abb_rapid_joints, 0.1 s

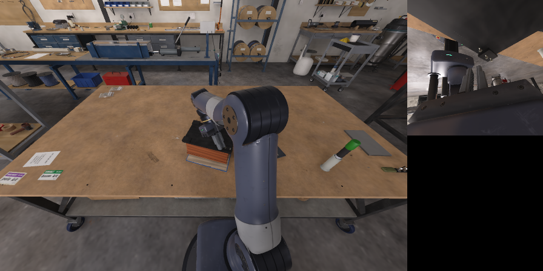R joints -20 35 74 -13 108 156, 416 75 231, -48 -40 -78, 68 -74 -4, 10. Torso joints 430. Base. Head 0 45. Camera 22 154 698, 70 0 -71, 0 -100 0
MoveAbsJ [-19.6,34.5,74.2,-13.4,107.6,156.3], vmax, fine, tool0;
g_MoveTo 10.0;
Set_torso [430.0];
Set_base [0.0,0.0,0.0];
Set_head [0.0,45.4];

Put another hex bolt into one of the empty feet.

MoveAbsJ [-20.5,27.9,84.5,-12.6,104.3,158.0], vmax, fine, tool0;
